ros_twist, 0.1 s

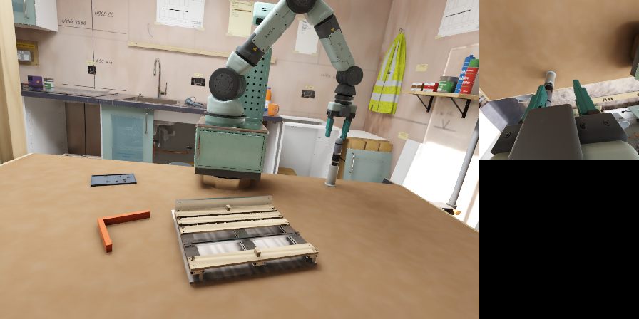R 8 409 995, -3 0 -100, 0 -100 0, 54. Camera 1062 -43 1160, -96 8 -27, 5 99 11

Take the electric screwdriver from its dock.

twist: {linear: {x: -0.151, y: 0.108, z: 0.032}, angular: {x: -0.01, y: -0.10, z: 0.36}}
gripper: {position: 0.054}
